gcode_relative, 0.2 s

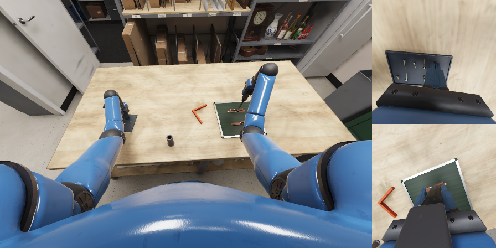R 664 -431 193, 33 -6 -94, -17 -99 0, 37. L 633 400 15, -1 0 -100, 97 -24 -1, 2. Base. Camera 99 -5 773, 52 -3 -86, -6 -100 0

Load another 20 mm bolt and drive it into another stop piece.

T1 G91 G1 X-0.4 Y0.6 Z-2.9 A0.0 B0.0 C0.0 S27.2
T2 G91 G1 X0.0 Y0.0 Z0.0 A0.0 B0.0 C0.0 S0.0
